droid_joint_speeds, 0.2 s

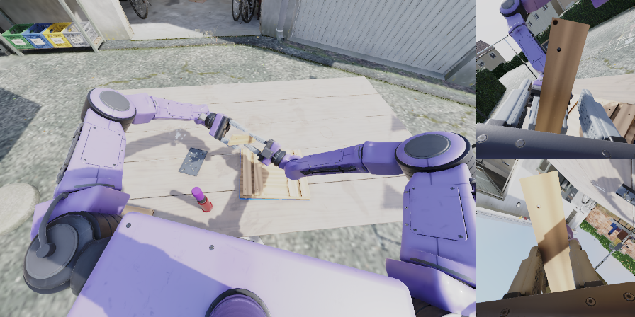R joints 98 18 35 98 -93 63 -70, 517 57 929, 42 91 1, -64 30 -71, 37. L joints 97 32 40 72 60 -106 38, 481 94 976, -43 -90 -1, -64 31 -71, 64. Torso joints 763. Base. Camera 116 15 1463, 49 11 -86, 22 -97 0

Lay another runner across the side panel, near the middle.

[0.14, 0.09, -0.02, 0.16, 0.03, -0.03, 0.00, 0.71, -0.04, 0.02, 0.02, -0.12, 0.03, -0.15, 0.11, 0.32, 0.000, 0.000, 0.000, 0.00]
